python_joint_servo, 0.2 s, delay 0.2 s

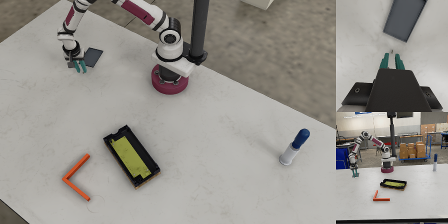R joints 56 43 103 -25 41 91, 199 -359 32, -12 -7 -99, -56 83 0, 18. Camera 766 509 1086, -47 -32 -83, -56 83 0
arm.servo_j([0.984, 0.756, 1.789, -0.431, 0.707, 1.585])
arm.gripper.move(0.018)

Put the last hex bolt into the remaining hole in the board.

arm.servo_j([0.984, 0.766, 1.791, -0.432, 0.691, 1.579])
arm.gripper.move(0.011)
